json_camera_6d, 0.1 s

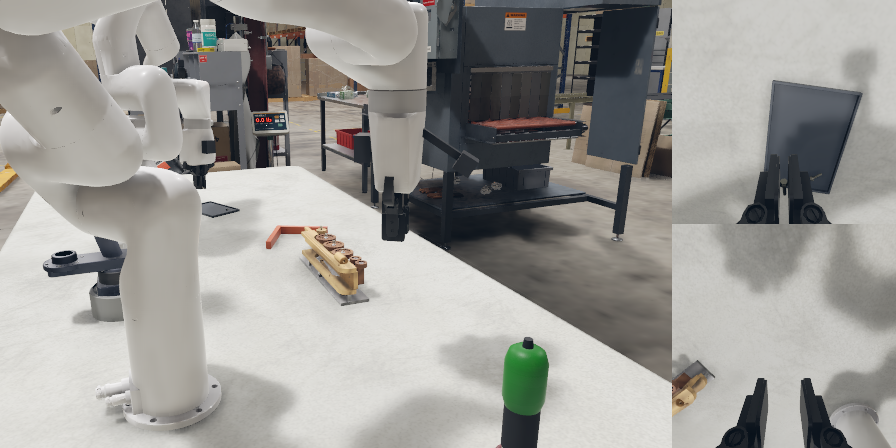R 83 -6 787, 2 96 29, -27 28 -92, 26. L -399 -128 1653, -2 97 23, 59 -17 79, 6. Camera 1201, -1 -96 -29
{"right": {"position": [0.083, -0.006, 0.787], "rotation": [0.962, 0.062, -0.266, -0.273, 0.282, -0.920], "gripper": 0.026}, "left": {"position": [-0.399, -0.128, 1.653], "rotation": [-0.810, -0.146, 0.568, 0.586, -0.173, 0.791], "gripper": 0.006}}

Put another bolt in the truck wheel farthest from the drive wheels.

{"right": {"position": [0.083, -0.006, 0.787], "rotation": [0.962, 0.061, -0.266, -0.273, 0.283, -0.920], "gripper": 0.026}, "left": {"position": [-0.377, -0.155, 1.615], "rotation": [-0.610, -0.142, 0.780, 0.791, -0.046, 0.610], "gripper": 0.004}}
